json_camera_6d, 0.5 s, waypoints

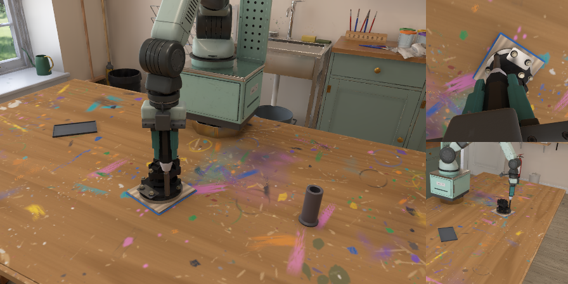R -112 24 789, -3 89 46, -100 -1 -5, 30. Camera 545, 3 -88 -47
{"arm": {"position": [-0.112, 0.024, 0.789], "rotation": [0.035, 0.461, -0.887, -0.999, -0.014, -0.047], "gripper": 0.030}}

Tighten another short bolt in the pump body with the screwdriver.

{"arm": {"position": [-0.112, 0.021, 0.788], "rotation": [0.036, 0.456, -0.889, -0.999, -0.017, -0.049], "gripper": 0.000}}
